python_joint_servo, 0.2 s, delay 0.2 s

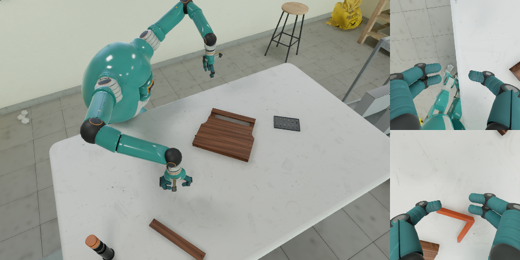R joints 130 95 -120 89 -71 70 -9, 504 -482 78, 0 0 -100, -93 -37 0, 46, tips 0 -32 130, 12 31 130, -12 31 131. L joints 143 92 -118 120 -76 72 -5, 440 300 122, 1 0 -100, 57 -82 0, 46, tips 0 32 129, 12 -31 131, -12 -31 131. Torso joints 376. Base. Camera 743 -926 1065, -20 61 -77, 95 30 -1
right.servo_j([2.266, 1.657, -2.095, 1.545, -1.236, 1.218, -0.162])
right.gripper.move(0.046)
right.move_thumb(0.000, -0.032, 0.130)
right.move_index(0.012, 0.031, 0.130)
right.move_middle(-0.012, 0.031, 0.131)
left.servo_j([2.490, 1.605, -2.061, 2.101, -1.321, 1.264, -0.096])
left.gripper.move(0.046)
left.move_thumb(0.000, 0.032, 0.129)
left.move_index(0.012, -0.031, 0.131)
left.move_middle(-0.012, -0.031, 0.131)
torso.move(0.376)
base.move(0.000, 0.000, 0.000)

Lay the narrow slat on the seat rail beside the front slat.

right.servo_j([2.134, 1.686, -2.101, 1.311, -1.146, 1.180, -0.960])
left.servo_j([2.487, 1.603, -2.063, 2.101, -1.322, 1.261, -0.095])
torso.move(0.377)
